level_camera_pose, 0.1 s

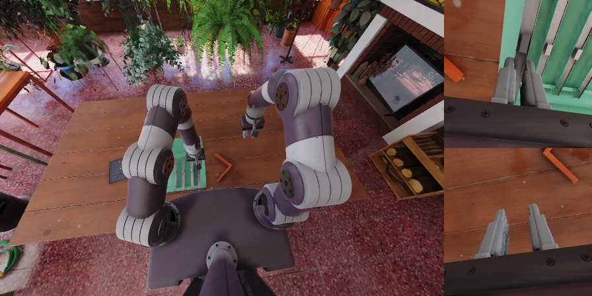R 132 605 419, 0 100 -1, -99 0 -12, 30. L -136 780 350, 0 100 -1, -99 0 -12, 14. Base. Camera 1616, 0 87 50, 100 0 0
R533651355500600499401500488030 L466695338500600499401500488014 B500500500

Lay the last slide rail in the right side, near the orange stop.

L466697342500600500401500488010
